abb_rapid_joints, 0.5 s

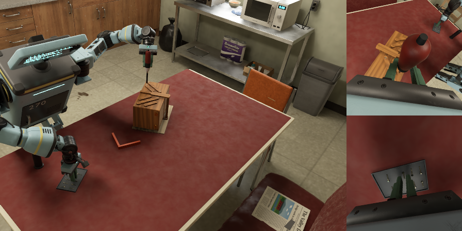R joints 132 22 -123 95 99 -61 -144, 518 -115 29, 1 0 -100, 52 -85 0, 11. L joints 110 122 -62 98 139 -86 -59, 289 582 326, 52 -49 -70, -68 -73 1, 33. Torso joints 362. Base. Camera 1482 -586 1174, -51 63 -59, 73 68 8
T_ROB_R: MoveAbsJ [132.0,22.1,-123.0,95.2,99.3,-61.0,-143.8], vmax, fine, tool0;
T_ROB_R: g_MoveTo 10.8;
T_ROB_L: MoveAbsJ [110.4,122.0,-62.4,97.7,138.5,-86.2,-59.2], vmax, fine, tool0;
T_ROB_L: g_MoveTo 32.6;
Set_torso [362.0];
Set_base [0.0,0.0,0.0];

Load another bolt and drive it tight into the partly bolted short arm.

T_ROB_R: MoveAbsJ [132.5,21.4,-124.3,95.0,100.0,-59.7,-144.3], vmax, fine, tool0;
T_ROB_L: MoveAbsJ [111.2,122.0,-63.0,97.9,138.2,-86.0,-59.2], vmax, fine, tool0;
T_ROB_L: g_MoveTo 22.6;
Set_torso [360.4];
